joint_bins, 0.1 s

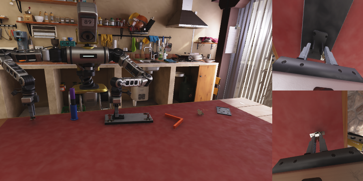R joints 96 86 -123 125 -106 68 136, 298 -351 824, 0 1 -100, -100 7 0, 12. L joints 47 39 -64 111 58 -97 145, 378 148 810, -1 0 -100, 99 -14 -1, 46. Torso joints 400. Base. Camera 1374 -46 1274, -91 30 -29, 30 95 3

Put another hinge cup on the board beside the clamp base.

134 126 136 127 138 138 126 1 128 128 128 128 128 128 128 108 128 128 128 128
